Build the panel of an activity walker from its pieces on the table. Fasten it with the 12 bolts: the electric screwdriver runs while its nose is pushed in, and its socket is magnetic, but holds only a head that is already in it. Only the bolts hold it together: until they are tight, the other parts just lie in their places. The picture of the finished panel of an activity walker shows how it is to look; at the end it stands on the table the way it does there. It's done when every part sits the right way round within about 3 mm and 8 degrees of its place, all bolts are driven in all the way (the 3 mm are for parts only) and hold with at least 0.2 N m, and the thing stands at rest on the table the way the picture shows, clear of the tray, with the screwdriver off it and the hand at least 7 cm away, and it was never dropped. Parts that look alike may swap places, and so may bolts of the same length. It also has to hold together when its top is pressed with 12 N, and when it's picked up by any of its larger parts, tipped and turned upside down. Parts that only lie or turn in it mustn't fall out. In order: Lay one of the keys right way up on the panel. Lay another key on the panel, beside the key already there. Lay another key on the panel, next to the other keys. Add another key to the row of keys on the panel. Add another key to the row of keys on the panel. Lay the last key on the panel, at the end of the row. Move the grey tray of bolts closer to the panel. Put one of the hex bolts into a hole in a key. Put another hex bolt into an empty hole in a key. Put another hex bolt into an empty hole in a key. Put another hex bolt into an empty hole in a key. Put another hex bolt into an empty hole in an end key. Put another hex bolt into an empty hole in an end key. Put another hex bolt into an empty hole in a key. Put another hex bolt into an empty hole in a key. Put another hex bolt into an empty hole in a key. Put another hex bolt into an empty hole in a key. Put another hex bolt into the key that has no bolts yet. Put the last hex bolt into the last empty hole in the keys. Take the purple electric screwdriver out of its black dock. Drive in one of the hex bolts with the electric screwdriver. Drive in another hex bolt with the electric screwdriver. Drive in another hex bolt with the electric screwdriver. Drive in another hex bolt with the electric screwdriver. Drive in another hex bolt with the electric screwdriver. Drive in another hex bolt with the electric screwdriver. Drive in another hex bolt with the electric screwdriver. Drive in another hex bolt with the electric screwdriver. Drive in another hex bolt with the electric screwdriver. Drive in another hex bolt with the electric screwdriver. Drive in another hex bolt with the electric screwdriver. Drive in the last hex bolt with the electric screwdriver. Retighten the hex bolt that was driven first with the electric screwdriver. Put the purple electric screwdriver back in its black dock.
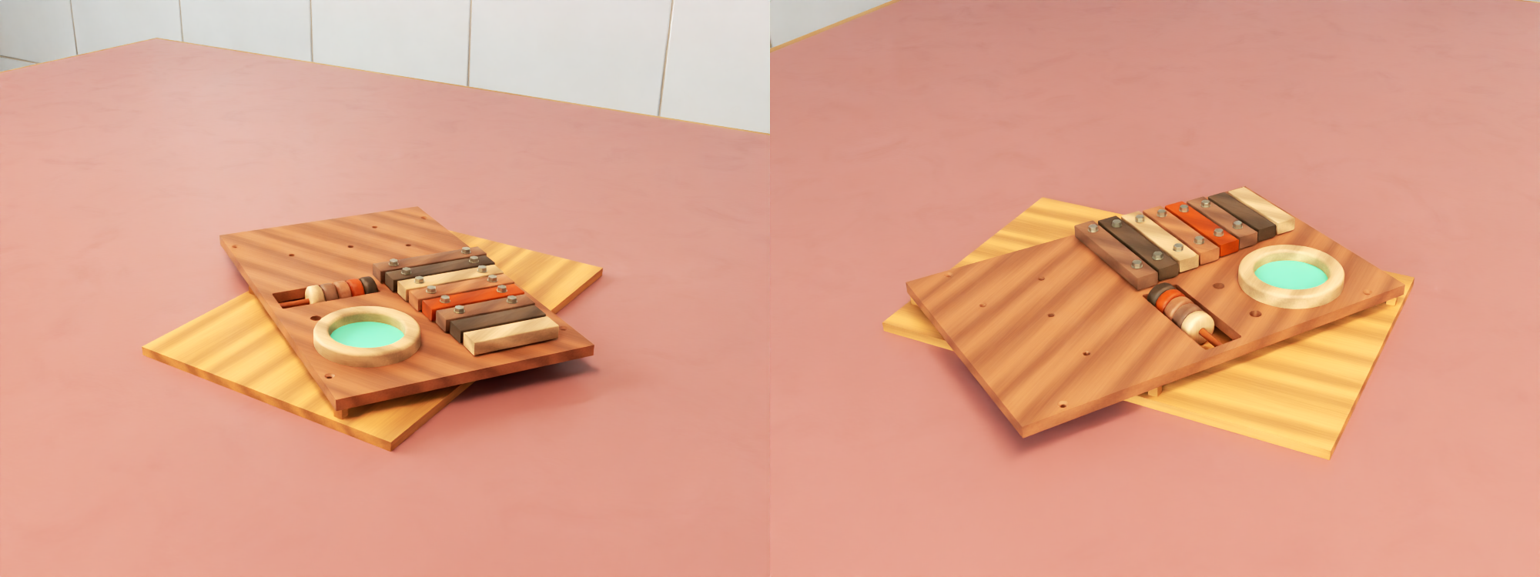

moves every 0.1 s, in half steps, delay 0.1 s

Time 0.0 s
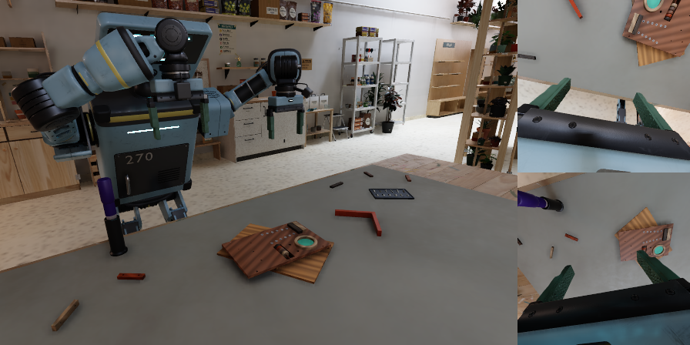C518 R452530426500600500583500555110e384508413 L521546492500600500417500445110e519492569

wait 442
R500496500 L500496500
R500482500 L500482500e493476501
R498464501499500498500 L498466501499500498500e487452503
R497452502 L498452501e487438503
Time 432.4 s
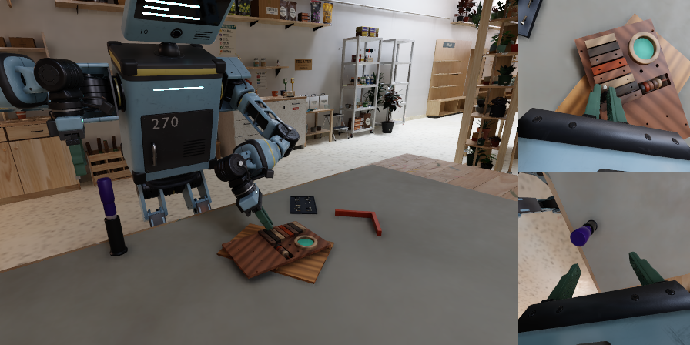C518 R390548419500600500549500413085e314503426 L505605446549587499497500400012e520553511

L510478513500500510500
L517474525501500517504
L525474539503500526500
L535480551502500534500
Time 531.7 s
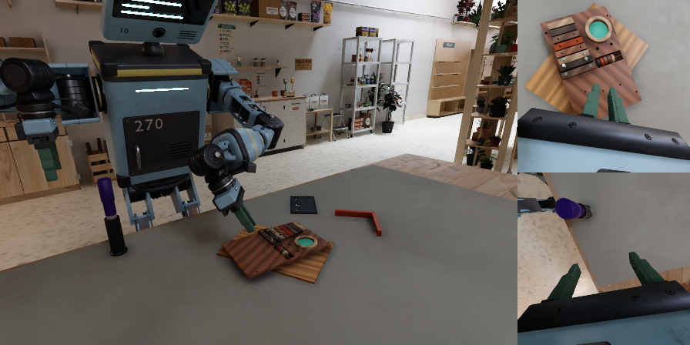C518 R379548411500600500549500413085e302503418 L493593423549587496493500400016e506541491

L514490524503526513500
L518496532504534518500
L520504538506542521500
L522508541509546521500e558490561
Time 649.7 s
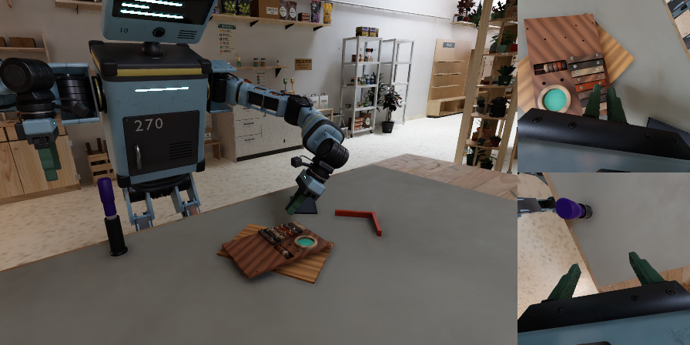C518 R379548411500600500549500413085e302503418 L519596451441581495491500600012e536529526

hold
hold
hold
B497500500
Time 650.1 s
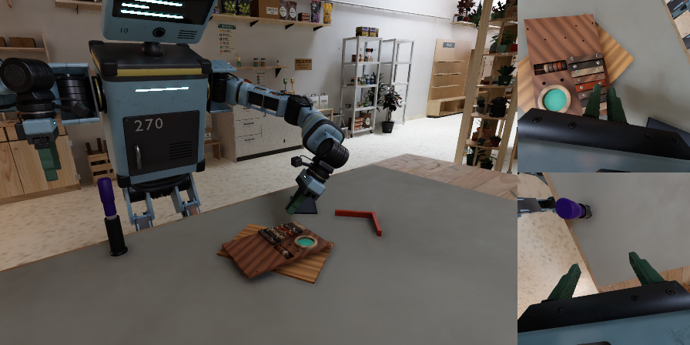C518 R379548411500600500549500413085e302503418 L519596451441581495491500600012e536529526

B486500500
B471499500
B462499500
B462499500
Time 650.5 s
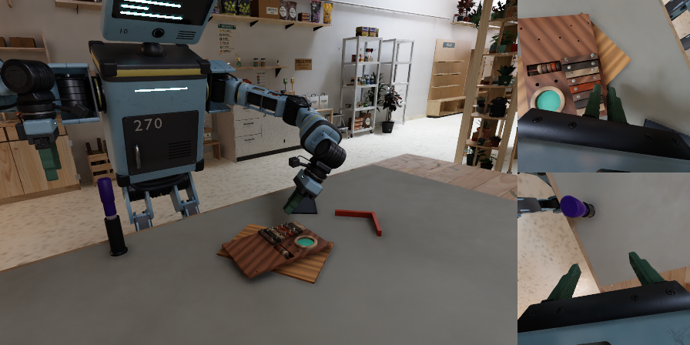C518 R374548417500600501549501413085e297503427 L515597457441580495491500600012e530529534

B473499500
hold
hold
hold
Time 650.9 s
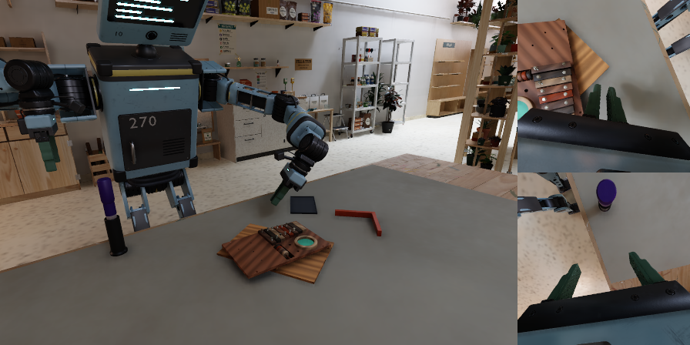C518 R368548427500600500549500413085e292503433 L508596466441581495491500600012e526529540

hold
hold
hold
hold
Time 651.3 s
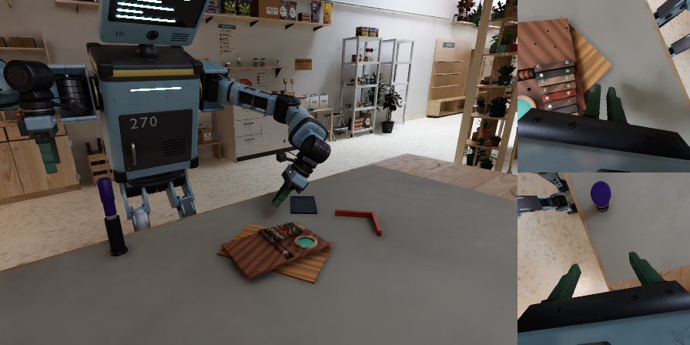C518 R369548426500600500549500413085e293503432 L509596465441581495491500600012e526529540

hold
hold
hold
hold
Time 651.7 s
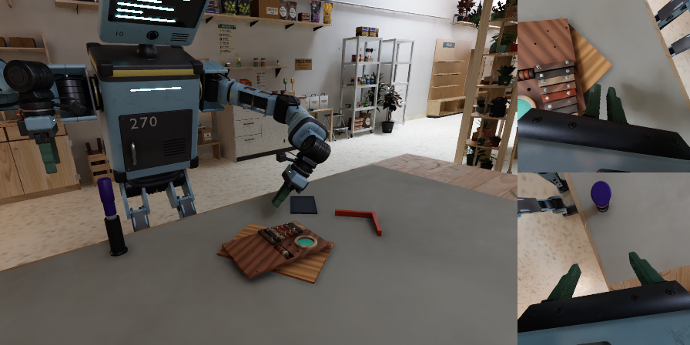C518 R369548425500600500549500413085e293503432 L509596465441581495491500600012e526529540

hold
hold
hold
R504500502500498500470
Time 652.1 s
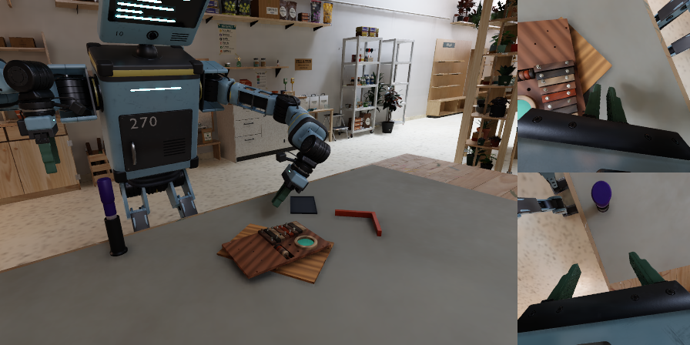C518 R369548425500600500549500413085e293503432 L509596465441581495491500600012e526529540

R511500504500496500500
R523498507500494500500
R537498511500490500500
R550498519500484500500
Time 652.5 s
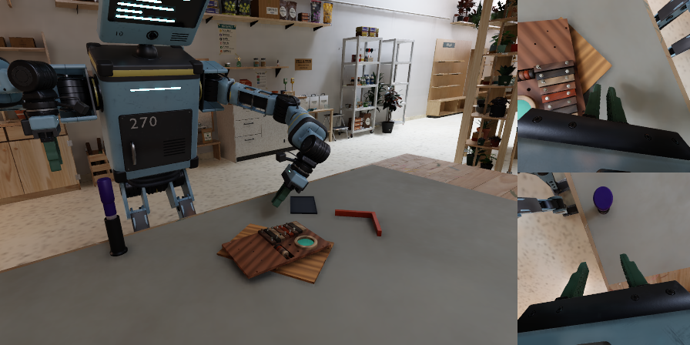C518 R372548427500600500552500415055e297502429 L509596465441581495491500600012e526529540

R561500523500482500500
R564502523500482500500
R560506521500482500500
R549508517500484500500e551494477
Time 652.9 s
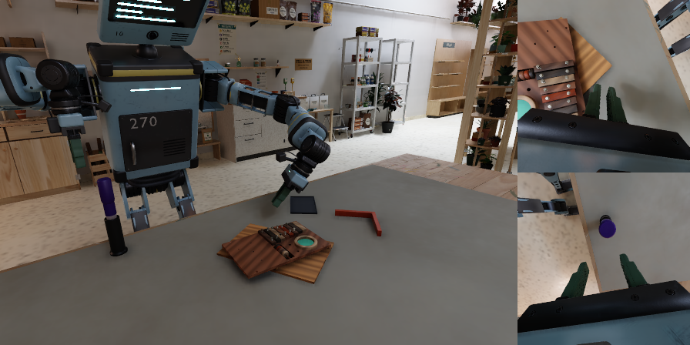C518 R384548431499600500562500421055e308501423 L509596465441581495491500600012e526529540

R534510511499490498500
R521510507499494498500
R508512504
R503504500
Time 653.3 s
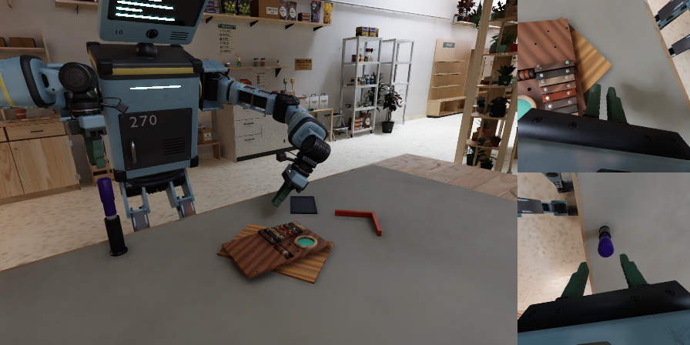C518 R392550434500600500568500427055e317501419 L509597465441580495491500600012e526528539

hold
R498502501
hold
R500500500
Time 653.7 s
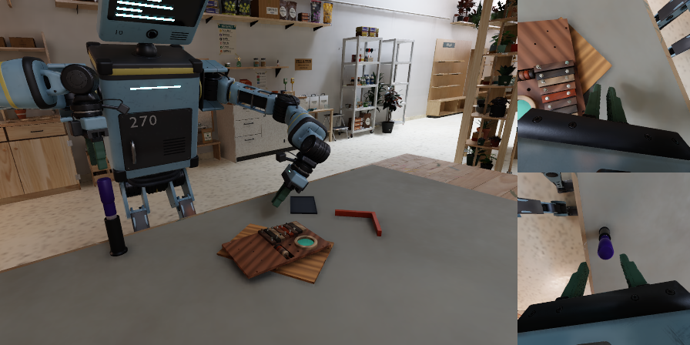C518 R392551434500600500569500427055e317501419 L509596465441581495491500600012e526528540

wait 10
R500502500
R503504500
R504512499
R504522499
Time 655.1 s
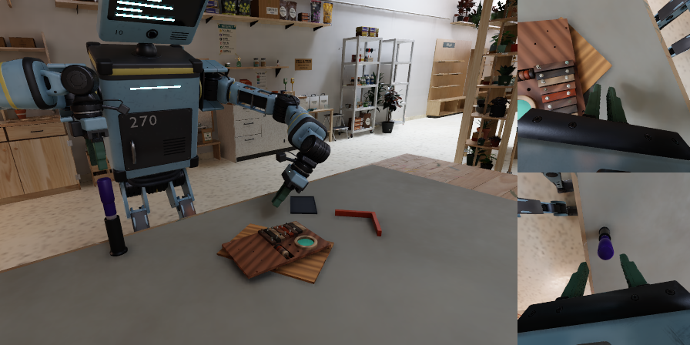C518 R393552434500600500569500427055e317502419 L509596465441581495491500600012e526528540

R504534499
R506546498
R503558498
R502566499e500524497
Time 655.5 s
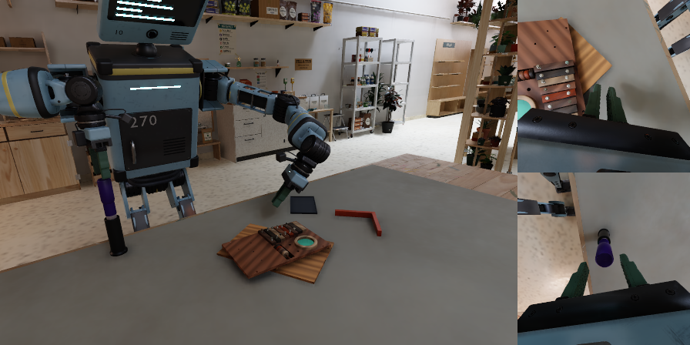C518 R394560434500600500569500427055e318507418 L509596465441581495491500600012e526528540

R500564500
R500556500
R500546500
R500538500
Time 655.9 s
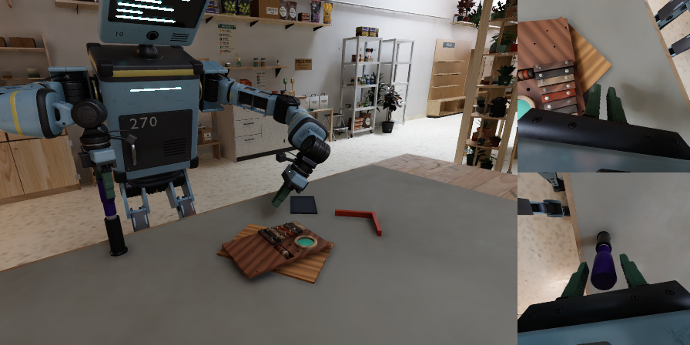C518 R394574434500600500568500427055e319512418 L509596465441581495491500600012e526529540

R500524500
R500514500
hold
R500502500
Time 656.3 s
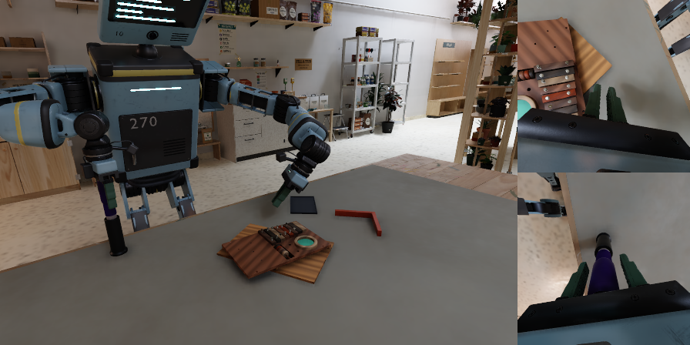C518 R394578434500600500568500427055e319513418 L509596465441581495491500600012e526529540

R500500500502500499465
hold
hold
R500500500
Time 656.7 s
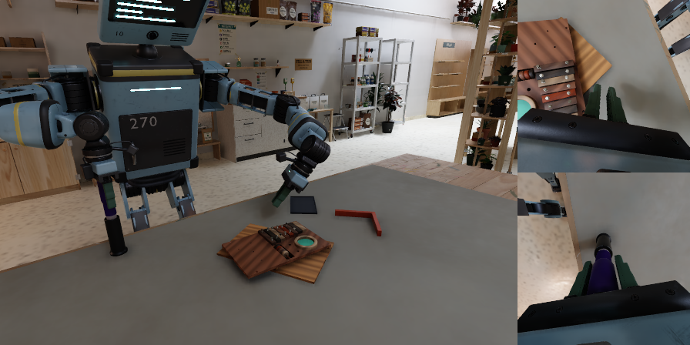C518 R394578434500600500568500427034e319513418 L509596465441581495491500600012e526529540

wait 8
R500498500
R500492500
R500482500
R500470500
R500456500
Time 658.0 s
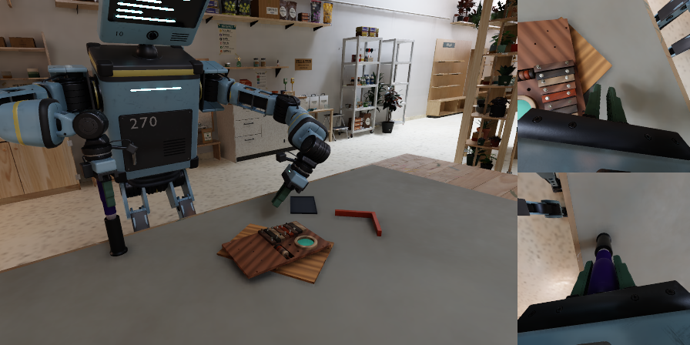C518 R394577434500600500568500427034e318513418 L509596465441581495491500600012e526529540

R500442500
R500432500e502464499
R500424500
R500422500
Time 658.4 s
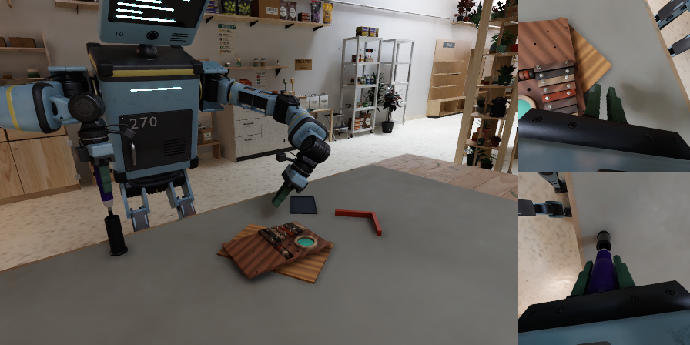C518 R394565434501600500568500427034e318507418 L509596465441580495491500600012e526529540

R500426500
R501438502
R501450502
R500466500
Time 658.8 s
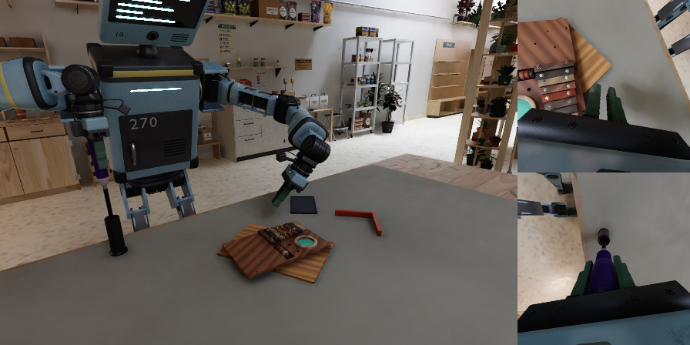C518 R394548434500600500569500427034e318500418 L509596465441581495491500600012e527529540

R500480500
hold
R500496500
hold
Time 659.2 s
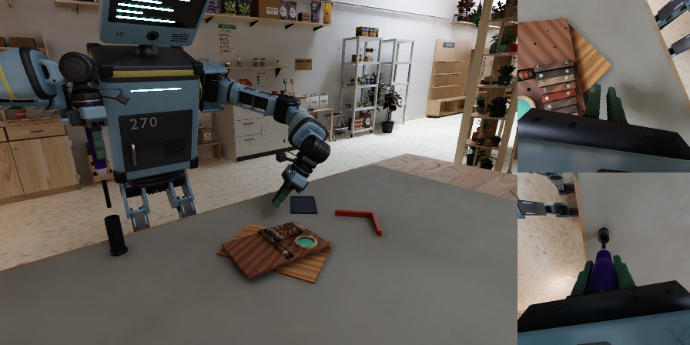C518 R394544434500600500569500427034e318499418 L509596465441581495491500600012e527529540

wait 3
B502502500
B507506500
B514512500
B521519500
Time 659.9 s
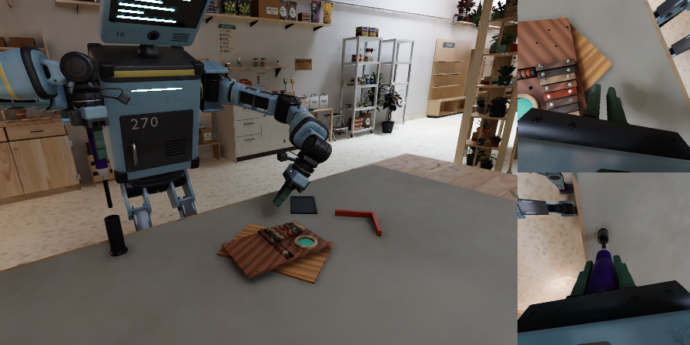C518 R397544433501600500568500427034e322499417 L512596464441581495491500600012e530529539

B527524500
B532528500
B536531500
B538533500
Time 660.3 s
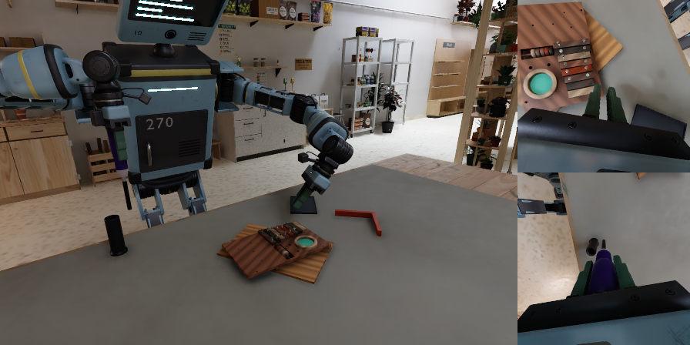C518 R412544429500600500569500427034e334499414 L528596460441581495491500600012e543529536

B539535500
B539535500
B538533500
B535530500
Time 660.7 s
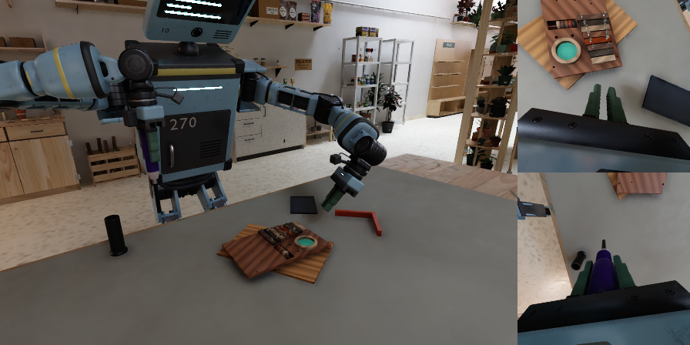C518 R435544423500600500569500427034e357499408 L550596454441580495491500600012e565529530

B531527500
B525523500
B519518500
B513511500
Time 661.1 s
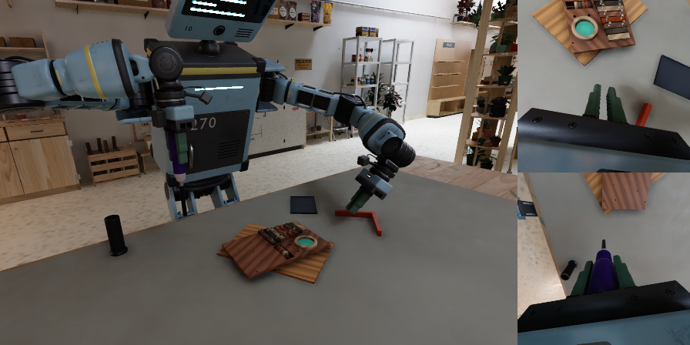C518 R451545418500600500569500427034e374499403 L567597449441580495491500600012e583529525

B507505500
hold
hold
hold
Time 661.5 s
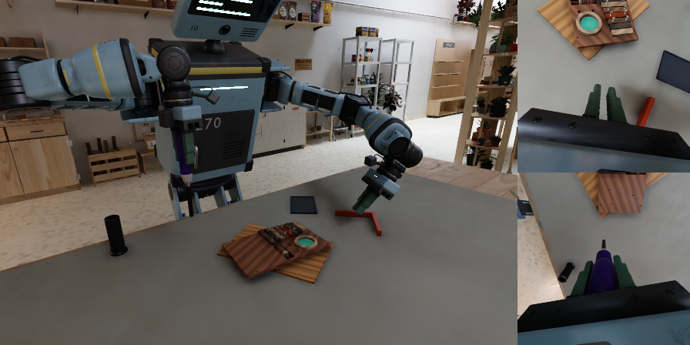C518 R454544417500600500568500427034e379499402 L570596448441581495491500600012e587529523

hold
hold
hold
hold
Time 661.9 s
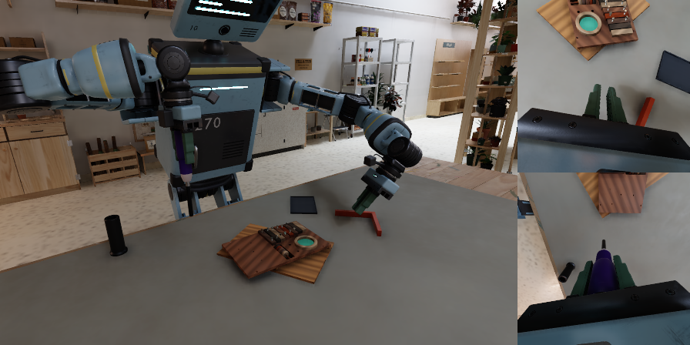C518 R454544417500600500569500427034e379499402 L570596448441581495491500600012e587529523

hold
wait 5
R503500500 L500500500500500500488
R508502504500498500500 L500498500
R519504508500496500500 L500494500
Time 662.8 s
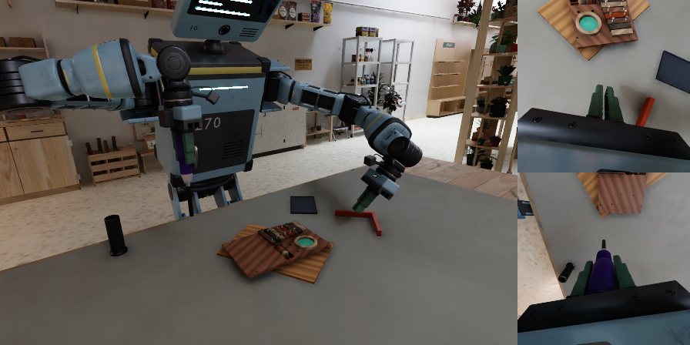C518 R455545417500600500569500428034e380499401 L570596448441581495491500600000e587529523

R534510514500494500500 L500486500
R548516518500492500500 L496484498500502500500
R560520524500488500500 L485486494500508500500
R570524527500486500500 L467490488500514497500
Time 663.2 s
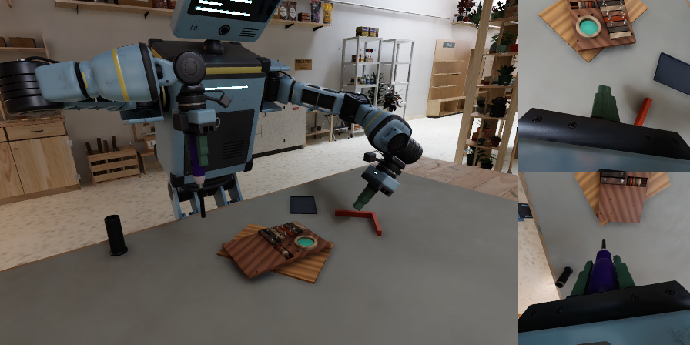C518 R465548422500600500574500432034e391500398 L568593448441581496494500600000e587528523

R576528529500486500500 L450496481500522497500
R579528532500486500500e590506495 L436504477500528497500
R579528532499486498500 L421512468499534496500
R579528532499484498500 L411518465499538493500e460506427
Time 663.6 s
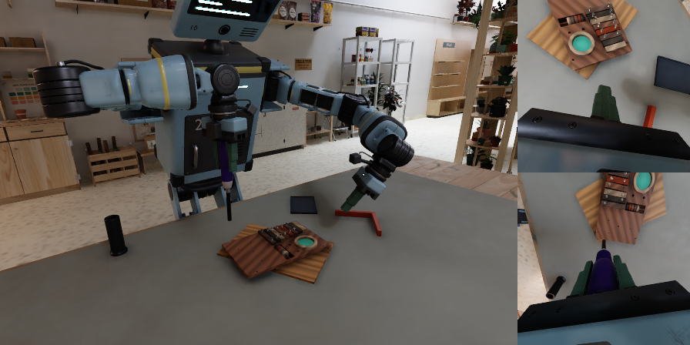C518 R482555428500600500580500440034e411502397 L555594442444582508514500599000e582528512

R578530530500484500500 L410526467501538494500
R571526528500488500500e577510513 L422526470499532496500
R559522522499490498500 L436526477498526497500
R545522518500492500500 L454526483498520497500
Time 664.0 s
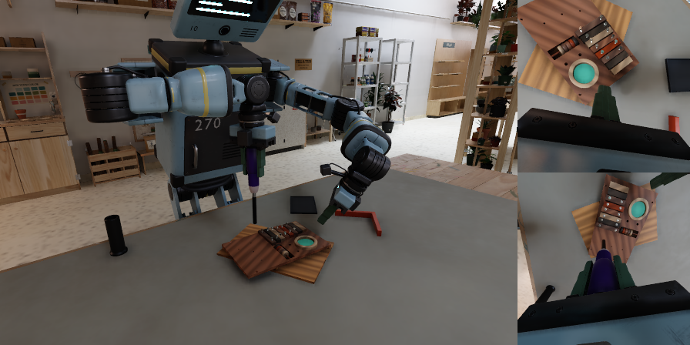C518 R496560434499600500585500448034e426505399 L539599436450584520537499593000e574531500

R530520512502494499500 L470524488499514498500
R518512506 L484518492
R507508502500498500500 L493512498500502500500
R502504503 L498506501
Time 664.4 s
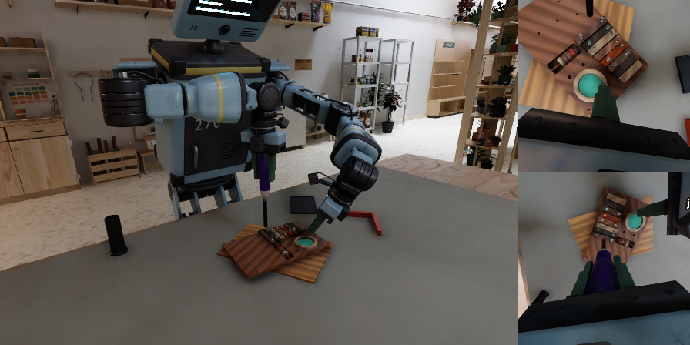C518 R502565436500600500587500451034e433507401 L533603434452585524545500590000e567533494

R500502500
hold
hold
hold
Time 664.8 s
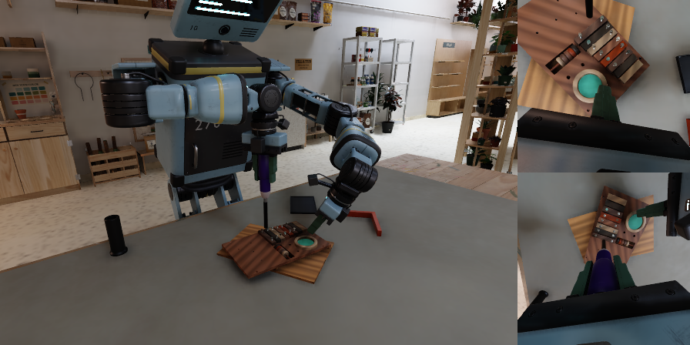C518 R502565436499600500588501452034e433508402 L533604434452585524545500589000e567534494

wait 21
L500504500
L500512500
L500520500
L502522499
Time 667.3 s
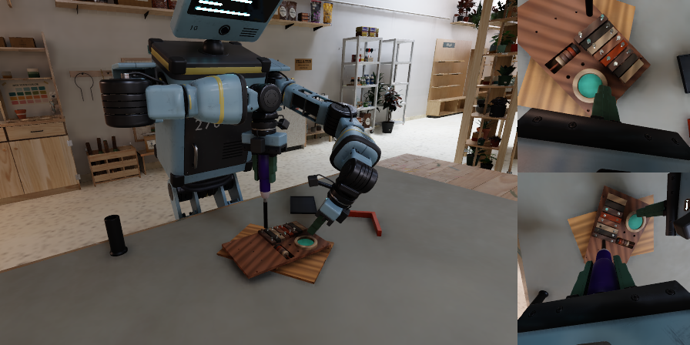C518 R502565436499600500588501452034e433508402 L533605434452585524545500589000e567534494

L503520500
L501520502500500497500
L501522502
L501520502
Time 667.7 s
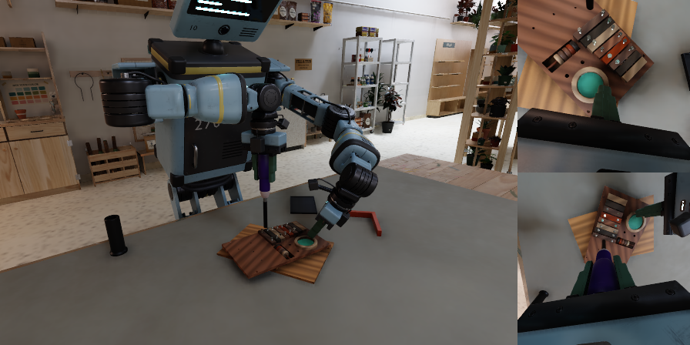C518 R502565437500600500588500452034e433508402 L533607434452585524545500589000e565536493

L501518502
L501516502
R502496499 L501514502
hold
